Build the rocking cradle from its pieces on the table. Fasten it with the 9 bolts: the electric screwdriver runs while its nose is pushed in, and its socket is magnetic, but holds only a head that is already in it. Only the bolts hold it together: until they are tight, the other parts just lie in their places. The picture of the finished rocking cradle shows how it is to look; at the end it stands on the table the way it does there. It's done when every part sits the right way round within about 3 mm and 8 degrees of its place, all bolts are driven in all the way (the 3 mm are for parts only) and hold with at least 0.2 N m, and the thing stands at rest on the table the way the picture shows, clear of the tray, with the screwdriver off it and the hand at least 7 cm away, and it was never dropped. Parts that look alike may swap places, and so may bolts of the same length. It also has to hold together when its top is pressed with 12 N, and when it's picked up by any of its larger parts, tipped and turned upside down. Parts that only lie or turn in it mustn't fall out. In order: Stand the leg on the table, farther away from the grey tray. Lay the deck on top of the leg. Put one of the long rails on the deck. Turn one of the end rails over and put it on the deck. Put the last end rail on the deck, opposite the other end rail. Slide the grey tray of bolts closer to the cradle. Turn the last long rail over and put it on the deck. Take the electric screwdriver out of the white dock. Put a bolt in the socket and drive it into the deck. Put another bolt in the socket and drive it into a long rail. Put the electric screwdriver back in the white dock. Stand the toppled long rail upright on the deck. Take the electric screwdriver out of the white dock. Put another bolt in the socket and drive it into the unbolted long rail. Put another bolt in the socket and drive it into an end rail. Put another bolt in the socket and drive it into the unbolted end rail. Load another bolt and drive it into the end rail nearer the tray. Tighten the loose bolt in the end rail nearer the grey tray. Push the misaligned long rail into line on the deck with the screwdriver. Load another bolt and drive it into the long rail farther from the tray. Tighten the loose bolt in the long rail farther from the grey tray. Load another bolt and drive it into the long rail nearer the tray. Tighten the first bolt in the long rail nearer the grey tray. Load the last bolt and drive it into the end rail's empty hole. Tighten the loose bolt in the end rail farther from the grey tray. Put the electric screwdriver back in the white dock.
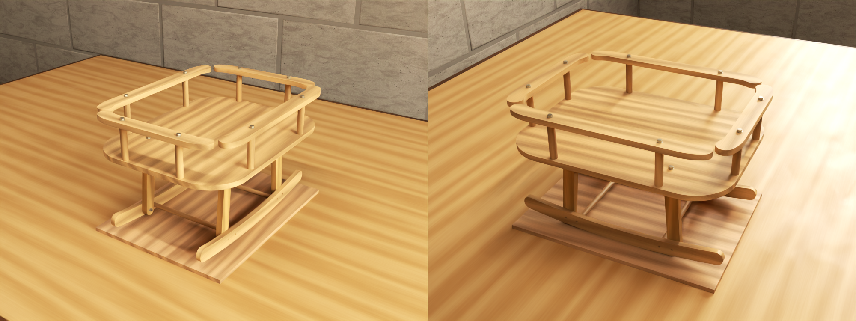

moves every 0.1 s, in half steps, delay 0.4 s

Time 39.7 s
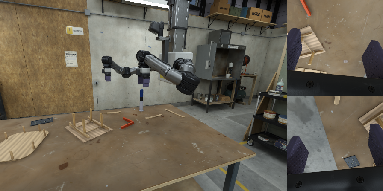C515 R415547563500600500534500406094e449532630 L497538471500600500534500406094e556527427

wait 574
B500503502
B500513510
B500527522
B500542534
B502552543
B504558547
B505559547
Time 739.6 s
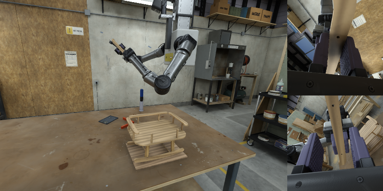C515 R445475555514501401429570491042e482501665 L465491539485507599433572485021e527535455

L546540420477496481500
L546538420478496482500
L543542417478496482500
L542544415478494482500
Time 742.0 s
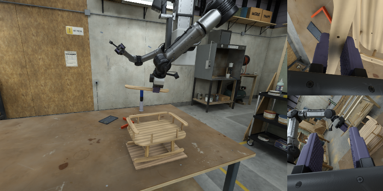C515 R445475555514501401429570491042e482500665 L516542440492587549499549413021e578445411

L540556420479486492500
L539558421476486492500
L536560421476486492500
L532564422475484493500
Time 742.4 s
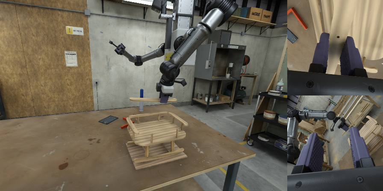C515 R445475555514501401429570491042e482500665 L525553423494594535510535407021e577444411

L530566429473484495500e488542492
L526562446475484496500
L516550464479486498500
L509534481485490498500
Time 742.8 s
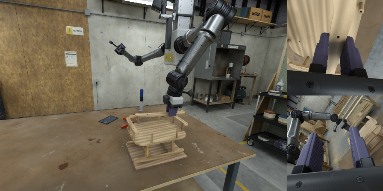C515 R445475555514501401429570491042e482500665 L532564408497598520521521404021e576450410

L503516492
hold
hold
hold
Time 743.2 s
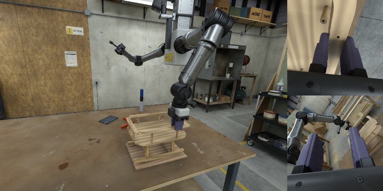C515 R445475555514501401429570491042e482500665 L538578395499600501533501405021e574459408

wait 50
L500500506
L498502518501500499500
L496502528
L495502529500500497500
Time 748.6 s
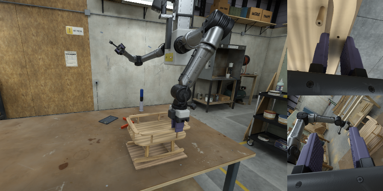C515 R445475555514501401429570491042e482500665 L538579395500600499533500406021e574461408

L495504524
L497510514
L500510506
hold
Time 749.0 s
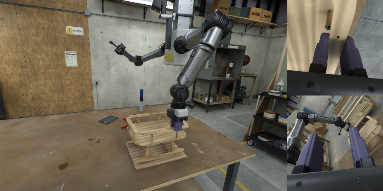C515 R445475555514501401429570491042e482500665 L538579399501600500533500406021e574461408

hold
hold
hold
hold
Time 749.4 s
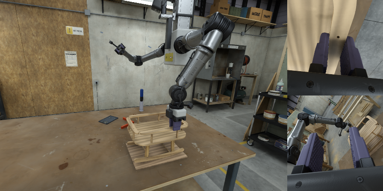C515 R445475555514501401429570491042e482500665 L537581402501600500533499406021e575463408

hold
L500502500
L499504499
L499506499
L501504499
hold
L500502500
hold
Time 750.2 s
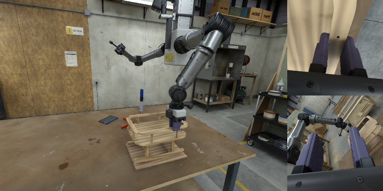C515 R445475555514501401429570491042e482500665 L537581402501600500533499406021e576464408

hold
hold
hold
hold
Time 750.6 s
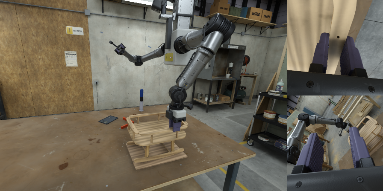C515 R445475555514501401429570491042e482500665 L537582401501600500533499406021e576465408

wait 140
L500500500500500500519
hold
hold
hold
hold
hold
L500498500
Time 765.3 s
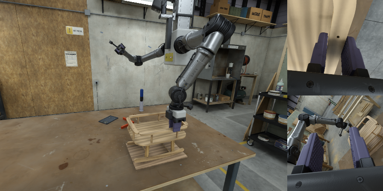C515 R445475555514501401429570491042e482500665 L537582402501600500533499406029e576465408

L501480499
L503460500
L500450500e463432507
L499454501
L501472501
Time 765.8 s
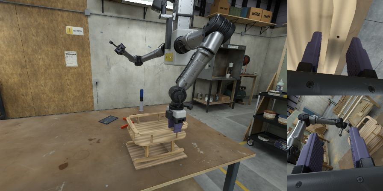C515 R445475555514501401429570491042e482500665 L537582402501600500533499406040e576465408

L501490501
hold
hold
L499500499
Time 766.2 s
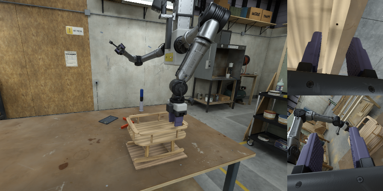C515 R445475555514501401429570491042e482500665 L537572402501600500534499406040e569452409

hold
Le516506499
Le530514497
Le536518497
Le533516497
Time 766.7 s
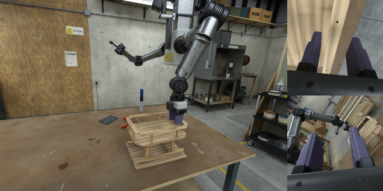C515 R445475555514501401429570491042e482500665 L537571402501600500534499406040e569451410

Le528516498
Le524514500
Le524516500
Le521512499
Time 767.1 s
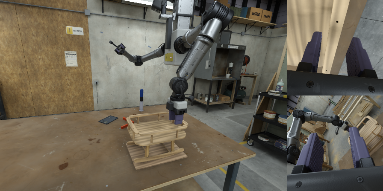C515 R445475555514501401429570491042e482500665 L537571402501600500534499406040e574453409

Le518512499
Le517514501
hold
Le515510502
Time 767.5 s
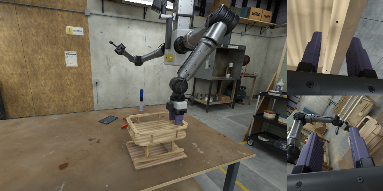C515 R445475555514501401429570491042e482501665 L537571402501600500534499406040e580456409

hold
Le516512499
hold
Le511514500
